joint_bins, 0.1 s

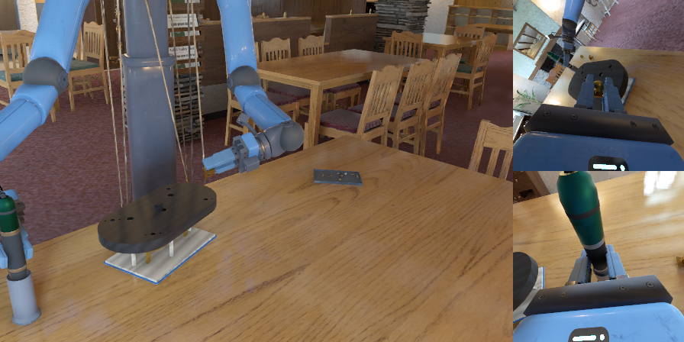R joints 34 31 45 68 -52 93, 702 -435 131, 85 31 -43, 34 -94 0, 30. L joints -2 13 70 75 -88 27, 502 -12 153, -3 -97 -25, -54 22 -81, 20. Torso joints 724. Base. Camera 1478 -372 573, -83 41 -38, 43 90 3

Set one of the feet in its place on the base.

128 128 128 128 128 128 1 127 125 130 134 138 145 0 128 128 128 128
